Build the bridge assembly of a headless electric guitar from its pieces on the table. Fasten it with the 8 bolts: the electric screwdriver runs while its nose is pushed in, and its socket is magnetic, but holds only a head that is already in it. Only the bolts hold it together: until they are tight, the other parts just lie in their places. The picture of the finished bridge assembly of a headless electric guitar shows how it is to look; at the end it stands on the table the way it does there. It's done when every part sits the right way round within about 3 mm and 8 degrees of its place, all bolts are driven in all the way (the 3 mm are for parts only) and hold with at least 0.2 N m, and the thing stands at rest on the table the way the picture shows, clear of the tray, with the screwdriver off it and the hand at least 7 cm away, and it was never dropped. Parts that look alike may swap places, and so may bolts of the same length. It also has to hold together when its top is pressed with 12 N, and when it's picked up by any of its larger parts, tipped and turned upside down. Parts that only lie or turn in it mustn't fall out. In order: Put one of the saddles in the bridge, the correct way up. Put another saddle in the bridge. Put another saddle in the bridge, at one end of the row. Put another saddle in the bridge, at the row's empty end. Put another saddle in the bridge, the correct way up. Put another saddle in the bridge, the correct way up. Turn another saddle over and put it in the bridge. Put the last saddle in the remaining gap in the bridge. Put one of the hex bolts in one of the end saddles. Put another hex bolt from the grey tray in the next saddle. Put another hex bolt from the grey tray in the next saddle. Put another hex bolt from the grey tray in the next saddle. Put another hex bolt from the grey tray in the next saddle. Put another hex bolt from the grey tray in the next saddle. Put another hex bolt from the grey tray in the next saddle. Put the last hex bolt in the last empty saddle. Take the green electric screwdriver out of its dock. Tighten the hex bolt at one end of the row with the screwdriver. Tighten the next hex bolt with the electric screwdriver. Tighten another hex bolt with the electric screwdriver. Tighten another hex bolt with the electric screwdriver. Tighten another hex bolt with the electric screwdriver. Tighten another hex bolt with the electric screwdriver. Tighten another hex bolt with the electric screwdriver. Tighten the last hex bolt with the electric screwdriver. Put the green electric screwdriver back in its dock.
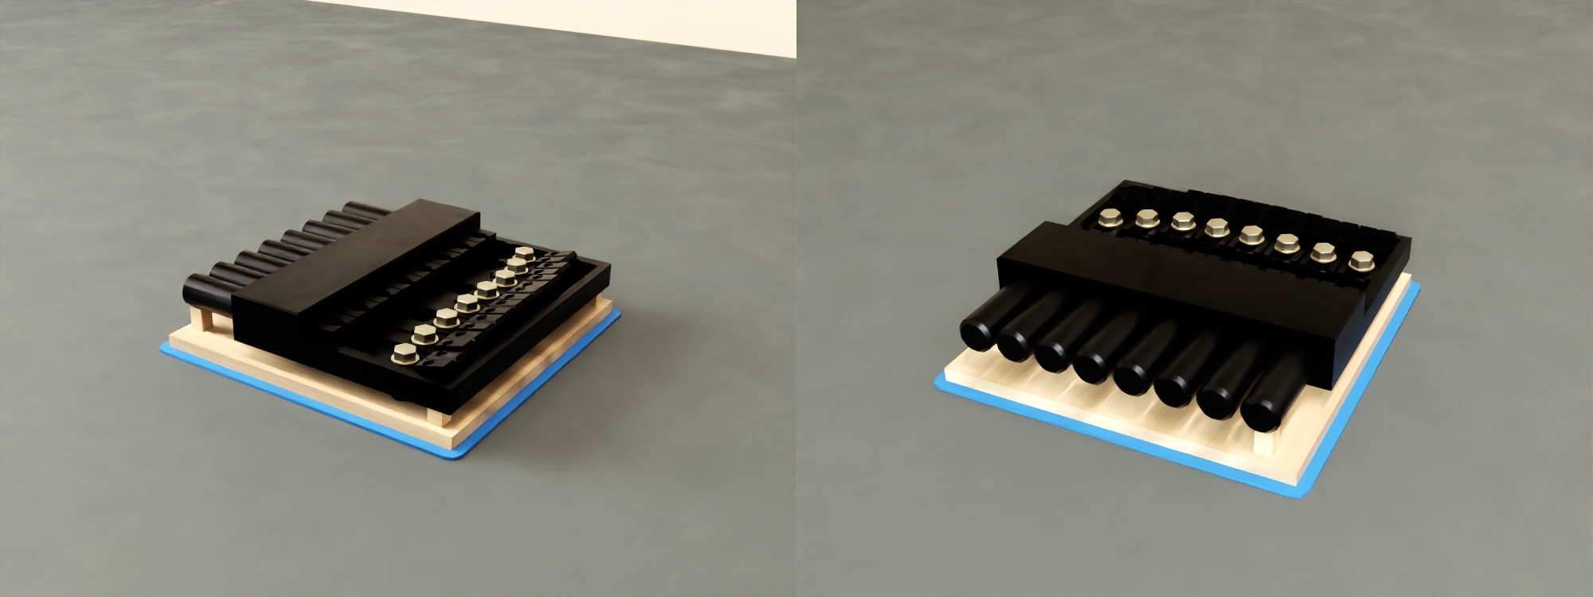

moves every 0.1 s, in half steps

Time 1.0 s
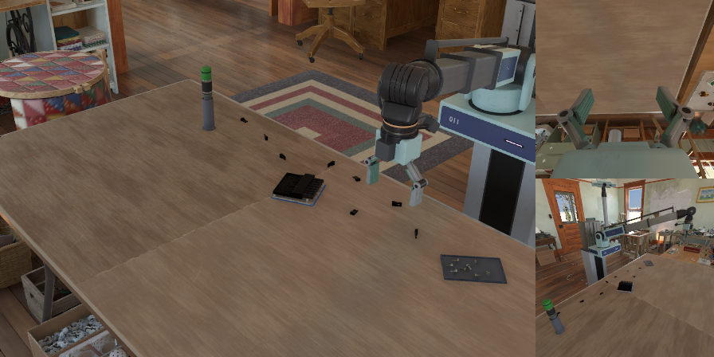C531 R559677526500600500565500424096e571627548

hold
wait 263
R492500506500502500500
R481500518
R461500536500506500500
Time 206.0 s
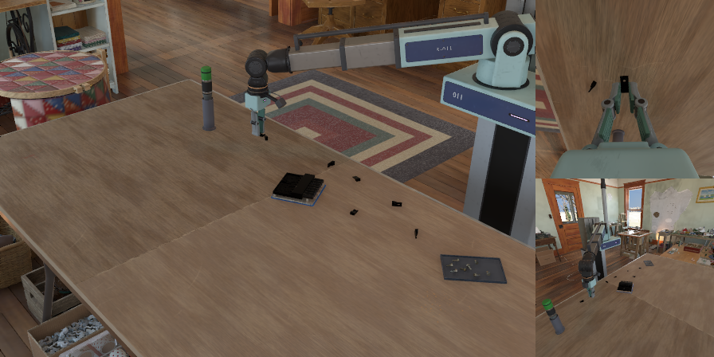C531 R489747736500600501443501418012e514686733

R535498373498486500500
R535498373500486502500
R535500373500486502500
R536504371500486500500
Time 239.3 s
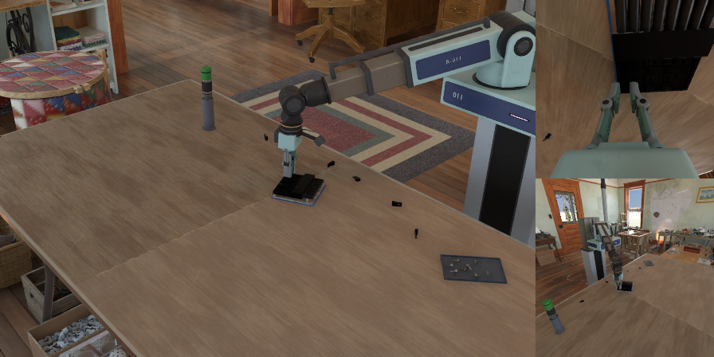C531 R512756689497600499463498407016e538694693

hold
hold
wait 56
R500500500
R505488497
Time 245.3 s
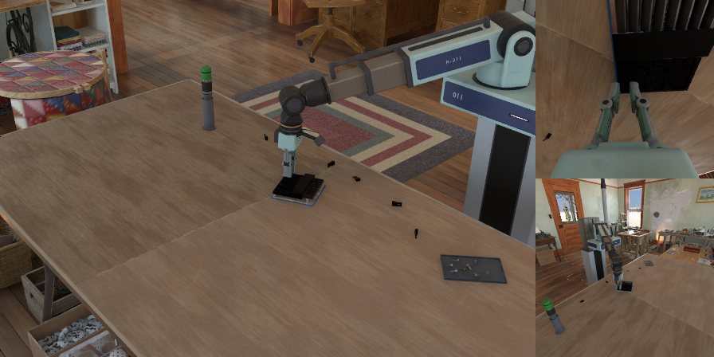C531 R512756689497600499463498407017e538694693

R515474487502498502500
R541464466501496504500
R566466443503494505500
R589474424503492507500
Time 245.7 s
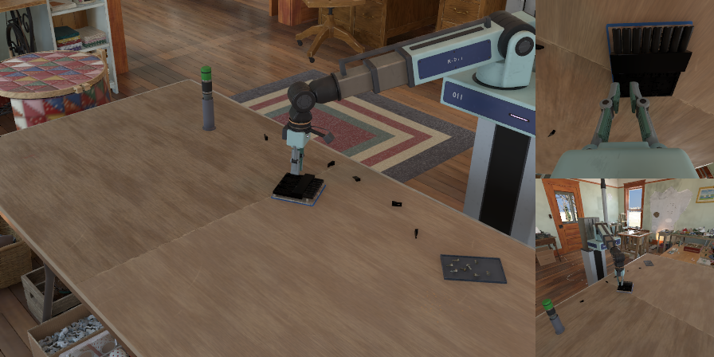C531 R520751683495600500465499406017e544689689

R602482414505492507521
R606486411502490509500
R606490411502490509500
R606494411503490507500
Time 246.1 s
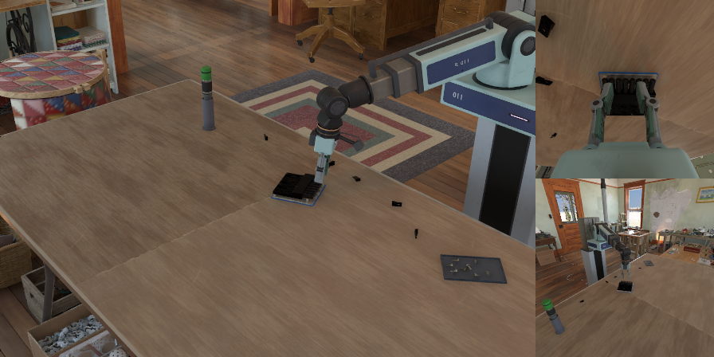C531 R535749669491600502470499405038e564686677

R606496411503490507500
R604498411503490507500
R604498411503490507500
R604500411503490507500
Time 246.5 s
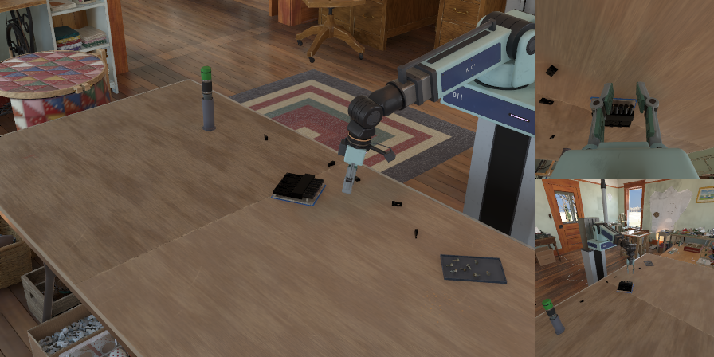C531 R556748652486599504476500403038e582686664

R604504411500490508500
R604506411500490508500
R607510410501490506500
R605512409501490506500
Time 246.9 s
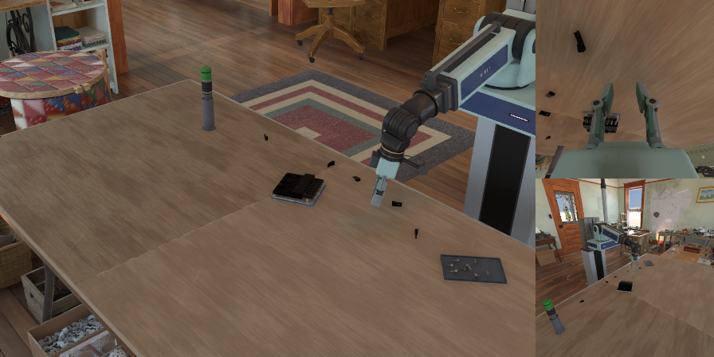C531 R574749637480598504482500402037e600686653

R604514411501490506500
R602518413501490506500
R597522416501490506500
R585528425501492506500
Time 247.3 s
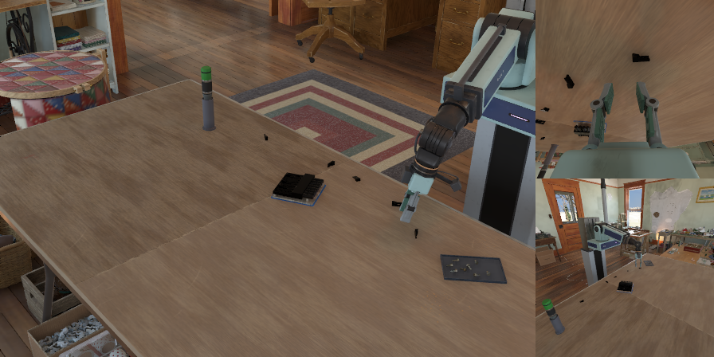C531 R591752622475597504488501401038e616689641

R567532439499494504500
R544534461500496502500
R523534481
R508522494
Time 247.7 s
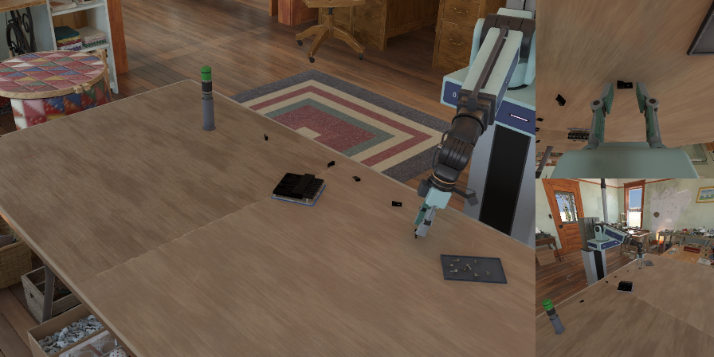C531 R598758615474596503490501400038e624694634

hold
hold
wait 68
R500502500
R500506500
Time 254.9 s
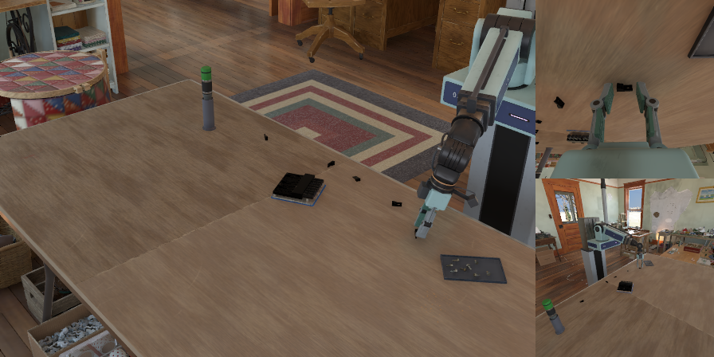C531 R598759615474597503490500400038e624695634

R500510500
R500512500
R502512500
hold
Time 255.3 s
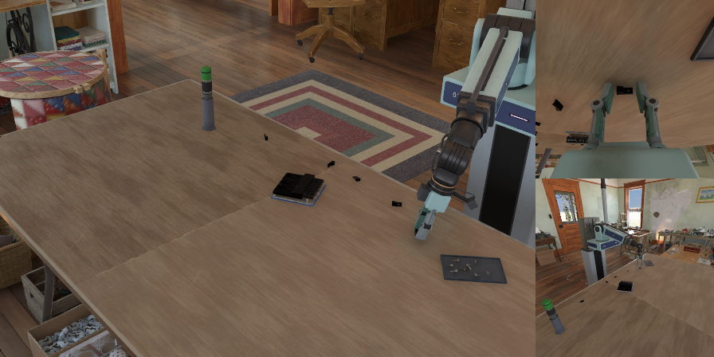C531 R598760615474596503490501400038e624697634

R500506500
hold
R500502500500500500486
R500500500
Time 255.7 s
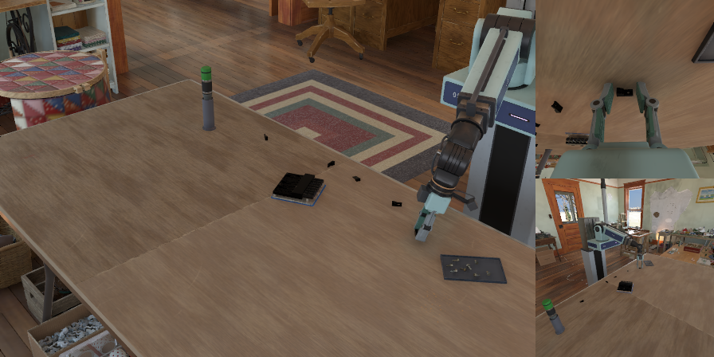C531 R598761615474596503490501400036e624697634

hold
hold
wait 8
R500500500498500498500
R498498500498500491500
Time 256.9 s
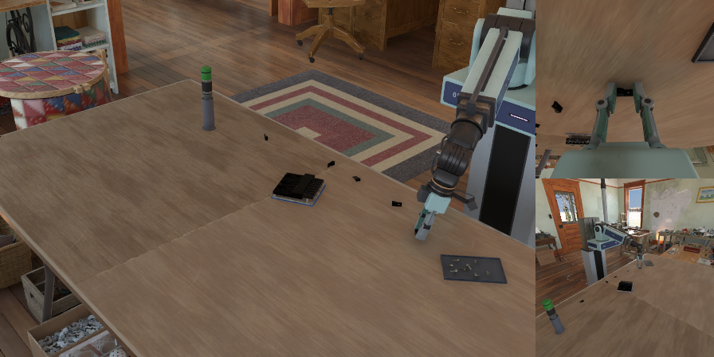C531 R598761615475597503490500400027e624697634

R498496502498500483500
R496496501498500473500
R494496501498500465500
R492496500497500460500
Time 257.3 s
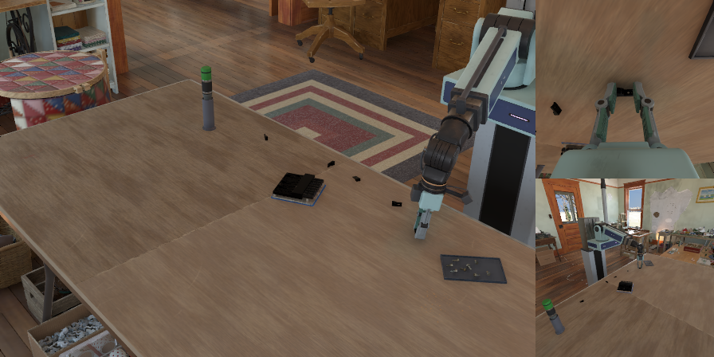C531 R597760616490600501490500401027e617696635

R492496500495500458500
R492496500496500456500
R490498500496500456500
R490498500496500456500
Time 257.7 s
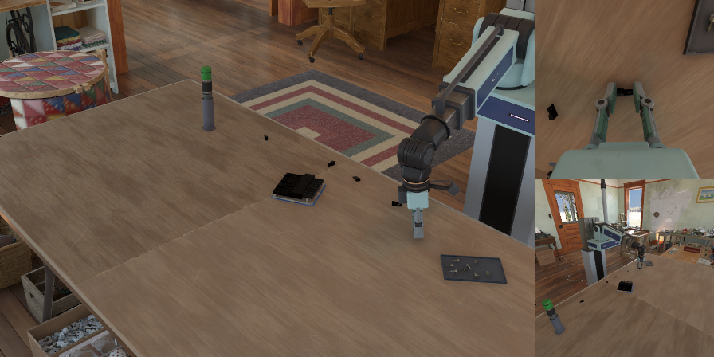C531 R596760616516599499490500401027e604696635

R492500500496500456500
R492500500496500456500
R491500502496500454500
R489500502494500455500
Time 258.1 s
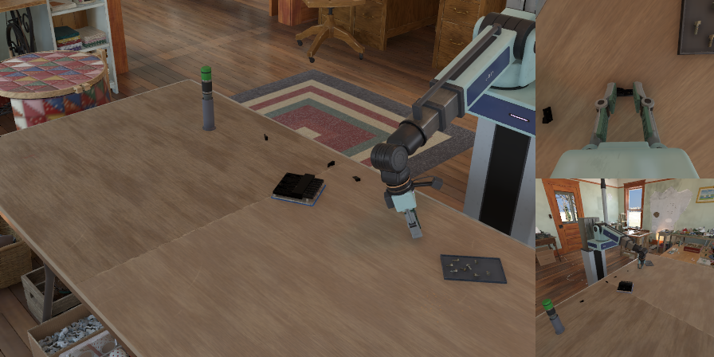C531 R594760616541591496490501401027e589699635

R489500502496500456500
R489502502495500458500
R492502500496500462500
R494502501497500467500
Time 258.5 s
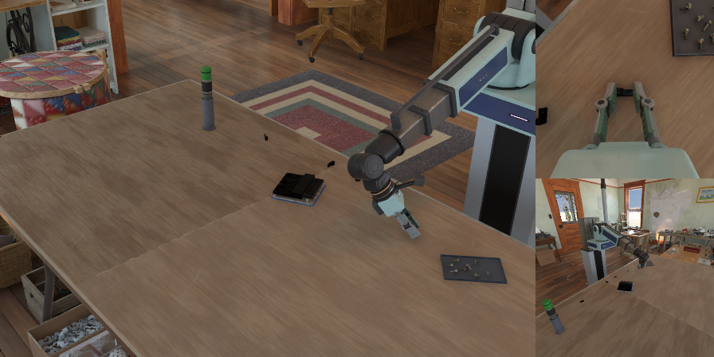C531 R593760616562578494490500401027e576706635

R496502501498500475500
R496502499498500483500
R498502500498500489500
R498502500499500496515
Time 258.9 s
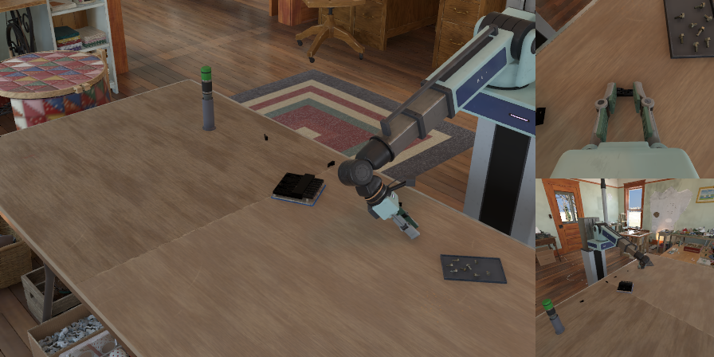C531 R592760616570571493490500401027e571710635

R500500500500500498508
hold
R500500500
R500500500
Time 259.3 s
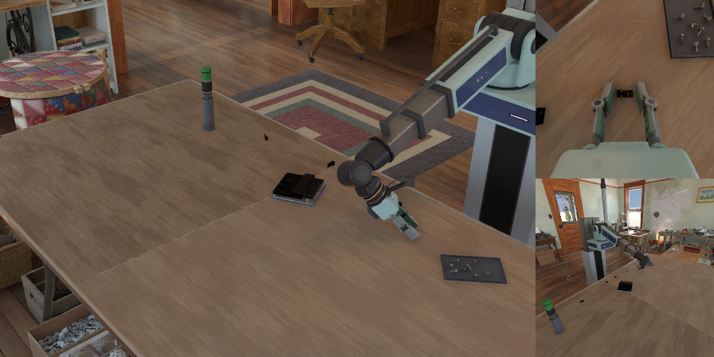C531 R592760616570571493490500401035e570711635

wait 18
R500498500
R500486500500498502500
R500472500497494503500
R502468500491476510500
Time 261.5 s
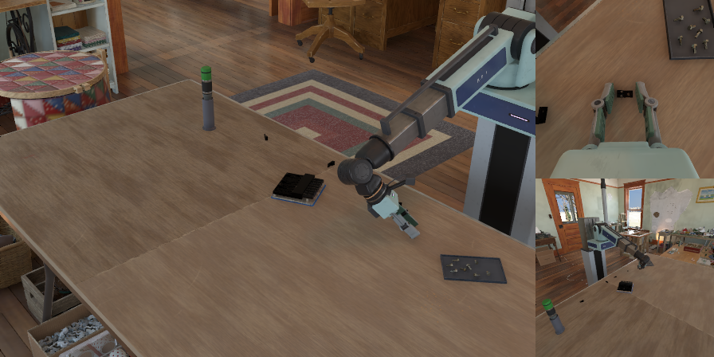C531 R592758616570571494491500400035e571709635

R502474500483458519500
R502482500477440528500
R500488500474432533487
R500490502474426535500
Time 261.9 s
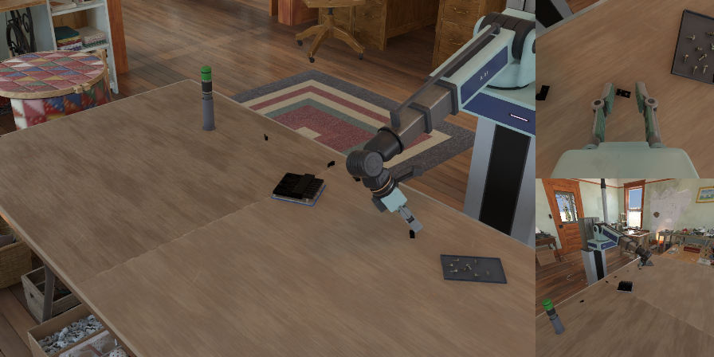C531 R593755616562579503516491402035e576701630

R500494502474424535500
R502496502472424535500
R502498502472424535500
R501500504472424535500
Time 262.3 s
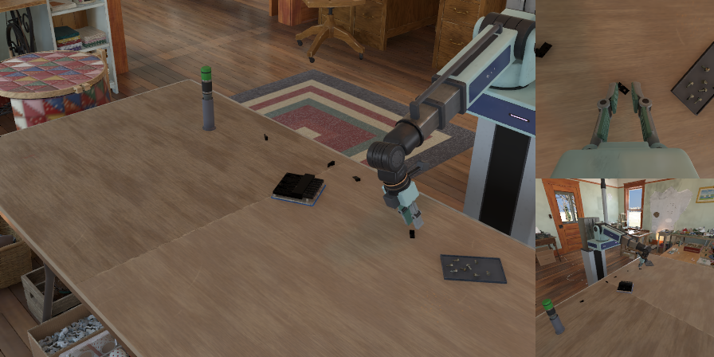C531 R593754617538592512564484425022e587695628

R501502504473424537500
R501506504474424535500
R503508505474428535500
R501512504475436529500
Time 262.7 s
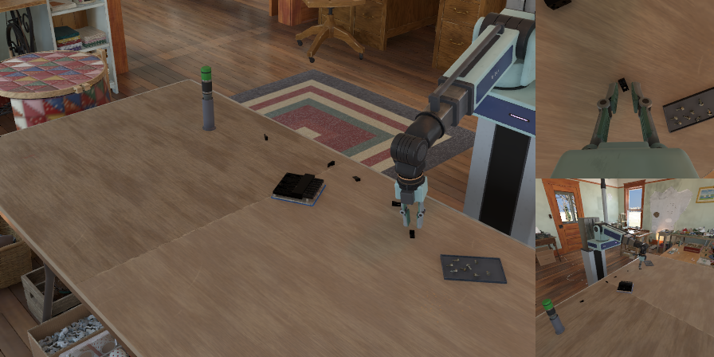C531 R593755617513599508592491462022e600692631

R501514504480446524500
R502520502486464517500
R502522500491480510500
R500516500
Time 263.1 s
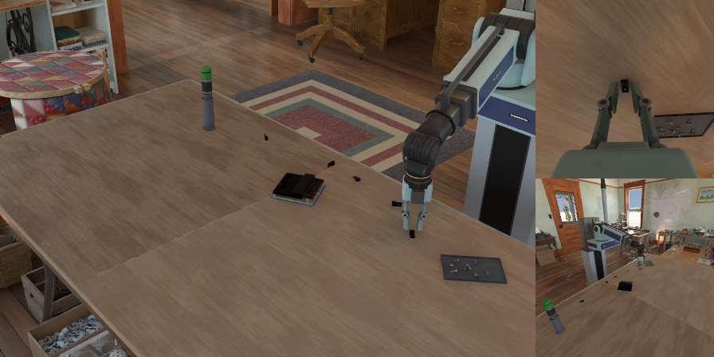C531 R593758618500600500599500487022e607693637

R500510500
hold
hold
hold
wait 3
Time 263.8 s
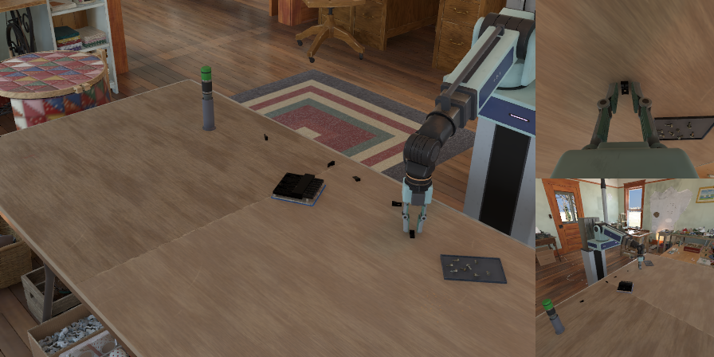C531 R593759618500600500599500488022e607694637

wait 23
R500504500500498500500
R500508500
R500510500
R500508500
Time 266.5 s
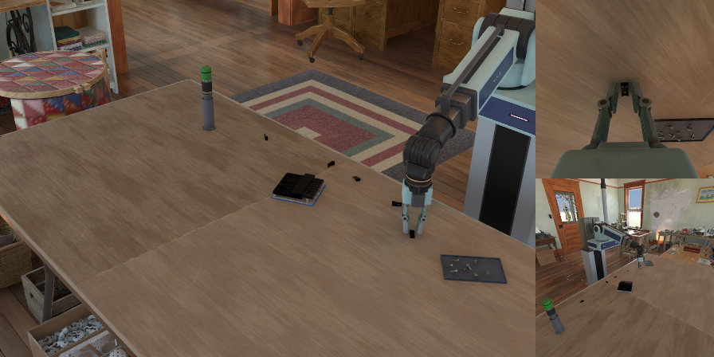C531 R593760618500600500599500489022e607695637

R500506500
R500504500
hold
R500502500500500500487
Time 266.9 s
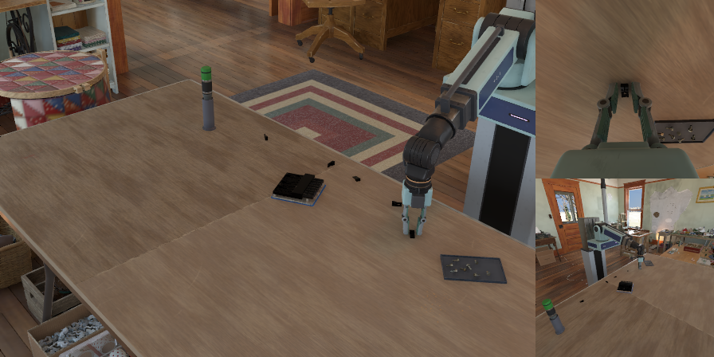C531 R593761618500600500599500489022e607696637

hold
hold
hold
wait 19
R498492500
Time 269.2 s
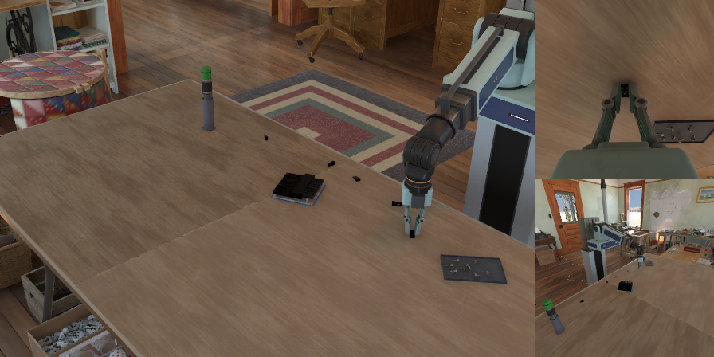C531 R593761618500600500599500489012e607696637

R495476503500498500500
R479460512500492500500
R453452528500480500500
R425452542500468500500
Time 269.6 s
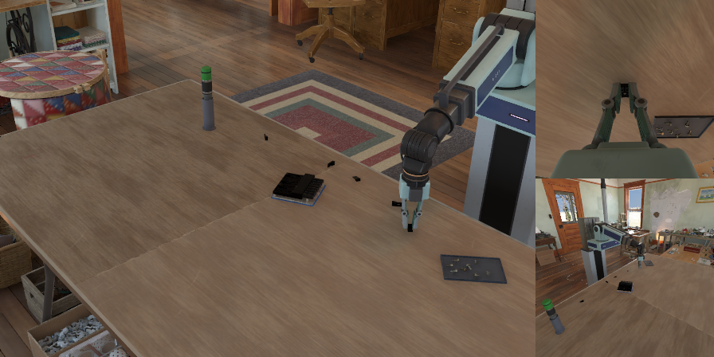C531 R590755620500600499600500493012e605691638

R404458552502458500500
R395468556502454500500
R391476557502454502500
R390482559500454502500
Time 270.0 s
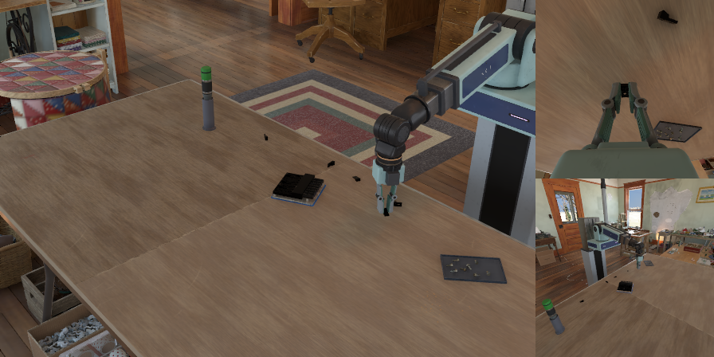C531 R575750627501600500599499515012e591686645

R390486561500452502500
R390490561500452500500
R390494559502452500500
R390496559502452502500
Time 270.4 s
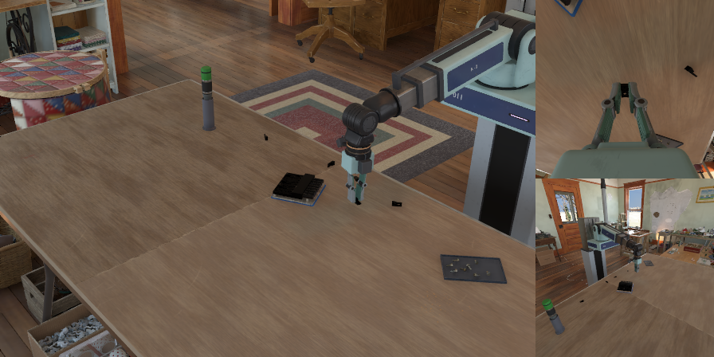C531 R554747639501600499589500545012e574685653

R390498559502452502500
R390500559500454502500
R391502557500454500500
R391504557500454500500
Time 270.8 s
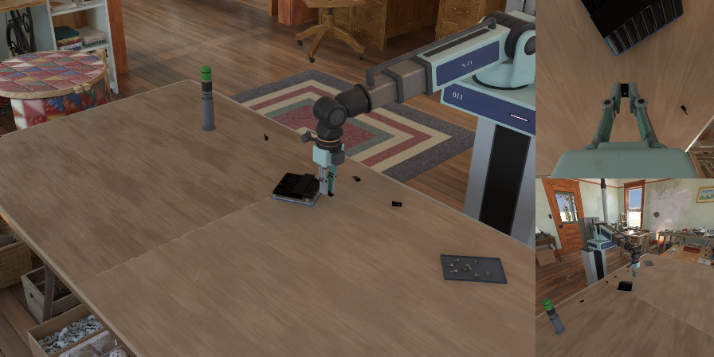C531 R535747649500600499574500568012e557685660

R390506559502452500500
R392508559502452502500
R396512560502454502500
R406518554500458502500
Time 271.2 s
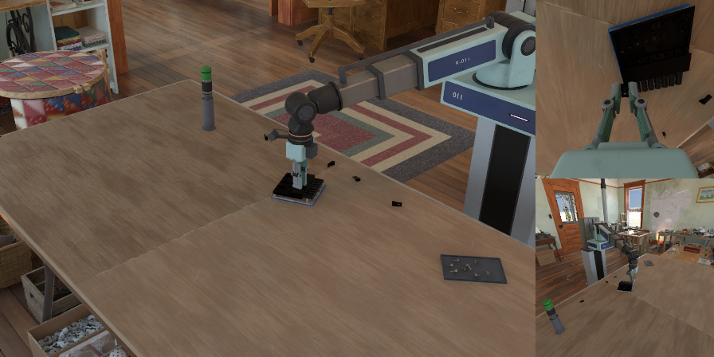C531 R517748659500600500552500585012e540687668

R420524545500466500500
R441528532500476500500
R467530517500486500500
R486524507
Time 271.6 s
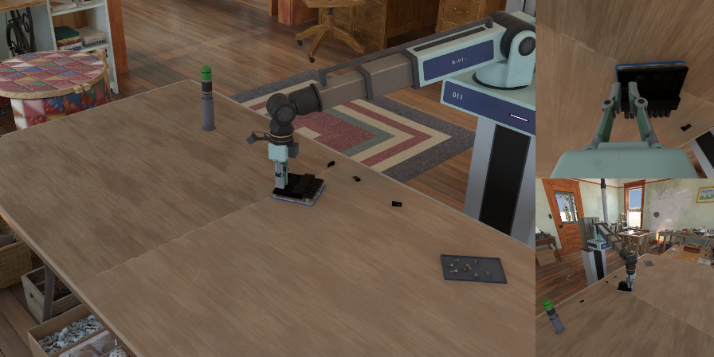C531 R506753665501600500537500593012e529691673

R498516502
hold
hold
hold
hold
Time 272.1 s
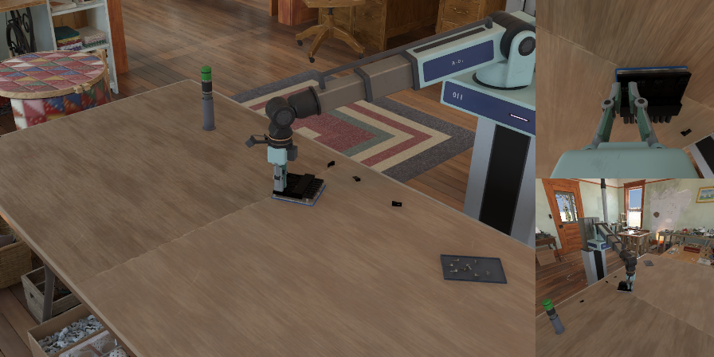C531 R506755666500600500536500593012e529693673

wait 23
R500502502498500502500
hold
R500504502
R500506500
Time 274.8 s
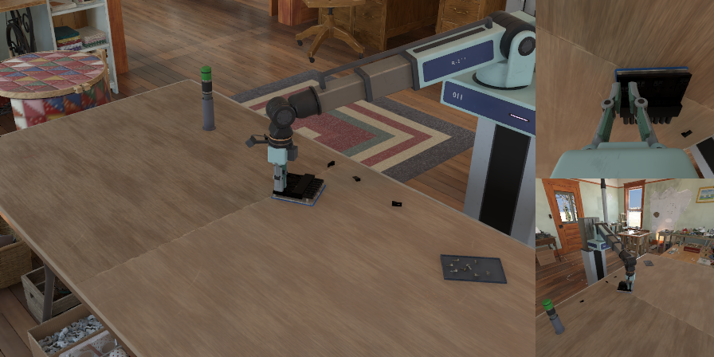C531 R505755666500600499536501593012e529693673

R500506498
R500506498
R500506500
hold
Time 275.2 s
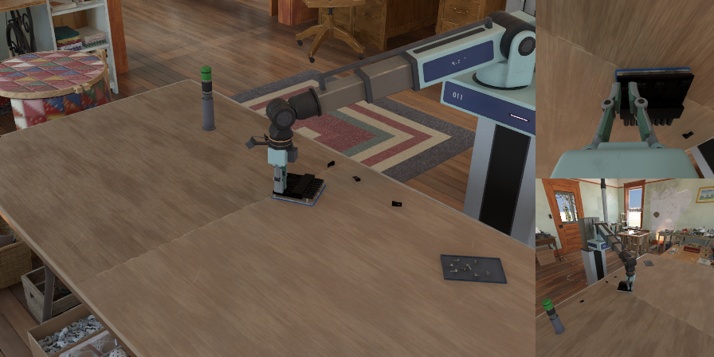C531 R505756666500600499536501593012e529694673

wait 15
R500502500500500500514
R500502500500500500504
hold
hold
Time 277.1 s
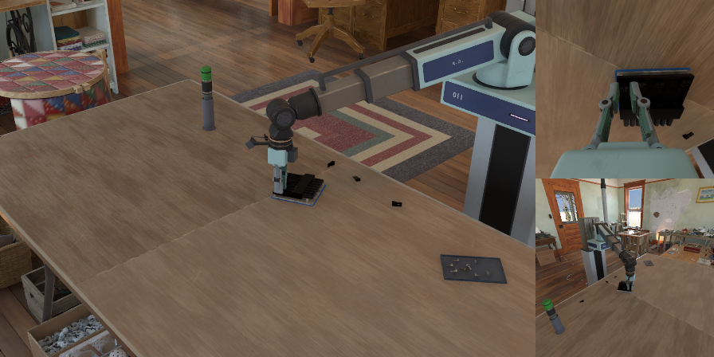C531 R505756665499600498536502593027e529694673

R502502502
hold
hold
hold
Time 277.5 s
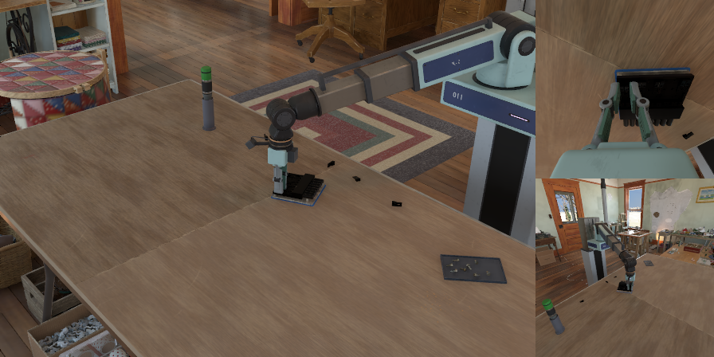C531 R506756666500600499536501593016e529694673

hold
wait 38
R500500500
R499488504500504500500
R499474512500510500500
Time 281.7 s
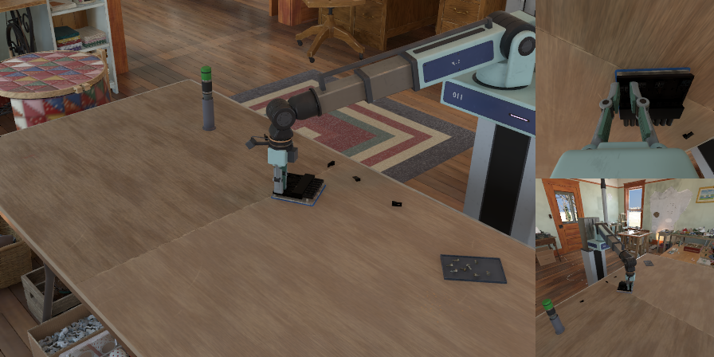C531 R505756666500600499537501593016e529694673

R495466540498530498500
R492466570497554495500
R489474594495574493500
R490480608494586490521
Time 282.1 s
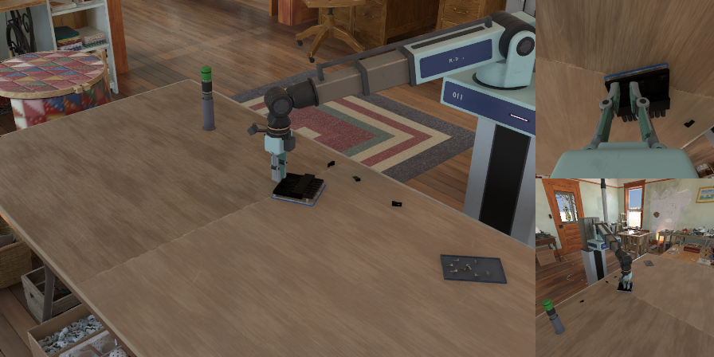C531 R504751676501600497560502580016e527689683

R489488612494590492500
R490492617494590492500
R490494617491590494500
R488494616491592496500
